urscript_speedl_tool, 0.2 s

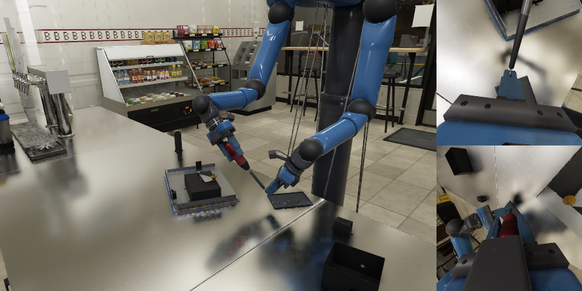R 51 407 991, 52 78 -36, -66 63 42, 36. L 177 539 959, -53 81 25, 35 -6 94, 2. Base. Camera 597, -1 35 94, 100 3 0

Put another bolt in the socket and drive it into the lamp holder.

speedl(in_tool([0.001, -0.007, 0.003, 0.21, -0.04, -1.02]), a=5) # right
rq_move(254) # right
speedl(in_tool([0.000, 0.000, 0.000, 0.00, 0.00, 0.00]), a=5) # left
rq_move(254) # left
set_base([0.000, 0.000, 0.00])
